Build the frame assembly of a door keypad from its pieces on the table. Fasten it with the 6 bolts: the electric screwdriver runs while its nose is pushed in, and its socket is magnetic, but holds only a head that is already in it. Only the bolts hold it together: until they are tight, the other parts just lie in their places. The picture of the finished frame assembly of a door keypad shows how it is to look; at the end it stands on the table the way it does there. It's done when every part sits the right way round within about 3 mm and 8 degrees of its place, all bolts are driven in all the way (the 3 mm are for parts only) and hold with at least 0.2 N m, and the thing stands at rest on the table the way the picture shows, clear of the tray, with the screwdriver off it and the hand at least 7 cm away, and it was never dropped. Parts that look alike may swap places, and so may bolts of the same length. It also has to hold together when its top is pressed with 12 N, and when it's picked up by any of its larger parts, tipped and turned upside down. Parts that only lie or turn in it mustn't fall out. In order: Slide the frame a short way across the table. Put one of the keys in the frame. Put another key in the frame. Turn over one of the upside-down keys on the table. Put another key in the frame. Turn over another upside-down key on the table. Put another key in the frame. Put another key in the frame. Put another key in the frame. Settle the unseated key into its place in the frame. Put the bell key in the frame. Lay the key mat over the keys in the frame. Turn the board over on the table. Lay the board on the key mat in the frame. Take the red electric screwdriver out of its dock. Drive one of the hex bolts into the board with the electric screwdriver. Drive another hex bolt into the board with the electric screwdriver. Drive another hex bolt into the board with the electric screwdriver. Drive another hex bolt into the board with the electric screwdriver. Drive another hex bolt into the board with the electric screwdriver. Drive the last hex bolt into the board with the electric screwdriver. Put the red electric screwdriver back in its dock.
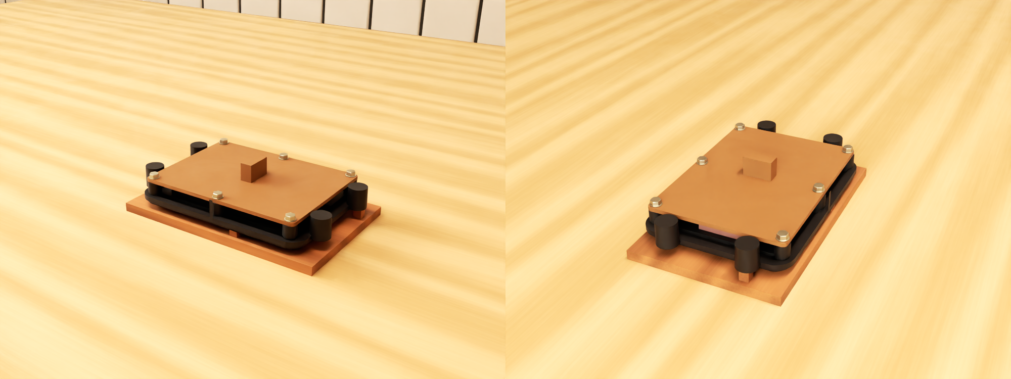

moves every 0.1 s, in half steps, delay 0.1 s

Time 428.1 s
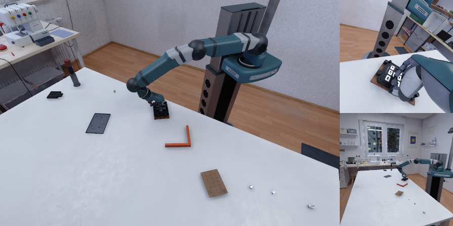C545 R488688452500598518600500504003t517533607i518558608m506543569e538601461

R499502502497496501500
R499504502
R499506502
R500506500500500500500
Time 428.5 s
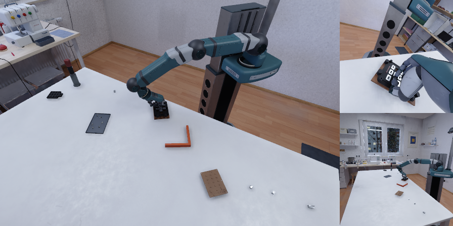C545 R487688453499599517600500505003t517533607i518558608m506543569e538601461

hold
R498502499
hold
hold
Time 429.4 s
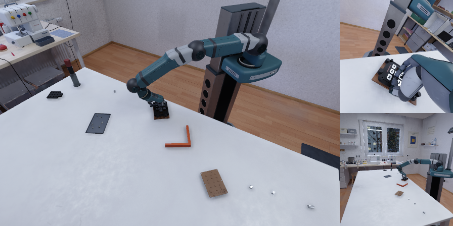C545 R487689453499599517600500505003t517533607i518558608m506543569e538602461

R499500502
R497500501
hold
R498502499
R499502497
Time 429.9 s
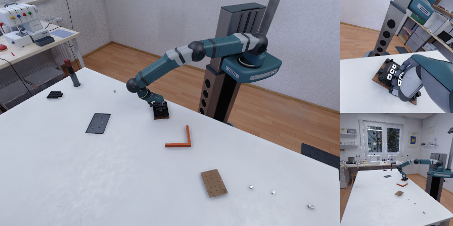C545 R487689453499599517600500505003t517533607i518558608m506543569e538602461

hold
R501500498
hold
R502502501
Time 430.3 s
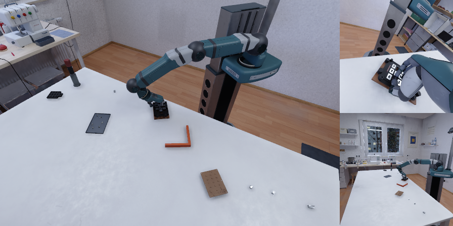C545 R487689452499599517600500505003t517533607i518558608m506543569e538603461

hold
hold
R499502502
hold
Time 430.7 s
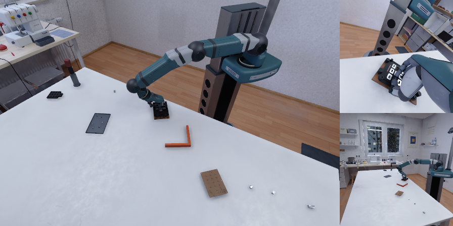C545 R487690453499599517600500505003t517532607i518558608m506543569e538603461

R500502500
hold
hold
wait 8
R501500498
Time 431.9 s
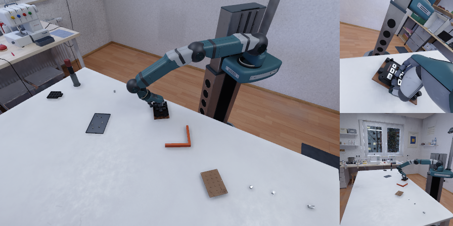C545 R487690453499599517600500505003t517532607i518558608m506543569e538603461

hold
R503502499
hold
R503500502
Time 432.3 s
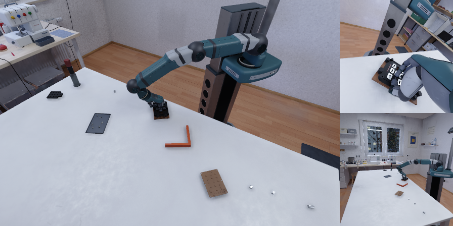C545 R487690453499599517600500505003t517532607i518558608m506543569e538603461

R502500501
R499500502
hold
hold
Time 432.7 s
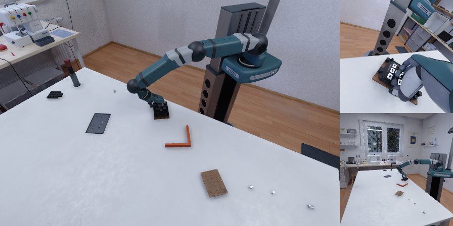C545 R487690453499599517600500505003t517532607i518558608m506543569e538603461

R498500499
hold
hold
R501502498
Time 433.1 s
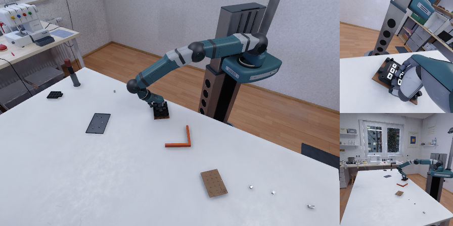C545 R487690453499599517600500505003t517532607i518558608m506543569e538603461

hold
R501500498
R503500499
hold
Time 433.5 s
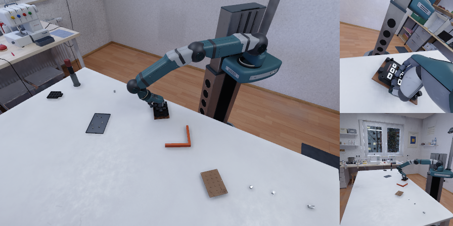C545 R487690453499599517600500506003t517532607i518558608m506543569e538603461

R500500500
Rt500501499i500499499
Rt501500500i500499500
Rt500497501i500502500
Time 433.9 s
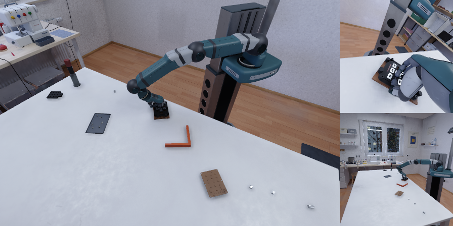C545 R487690453499599517600500506003t517532607i518558608m506543569e538603461

Rt500495501i500504500
Ri499505500
Rt499499499
Rt500500499
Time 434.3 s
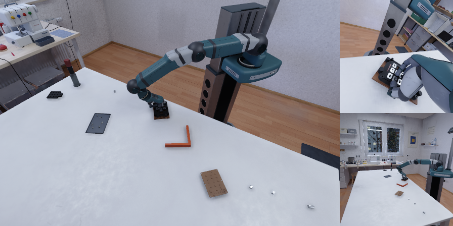C545 R487690453499599517600500506010t518528608i518562608m506543569e538603461

Ri500502500
hold
hold
Ri500499500
Ri500499500
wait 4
Rt500505500i500495500m500500506
R498498499
R498496499t500505500
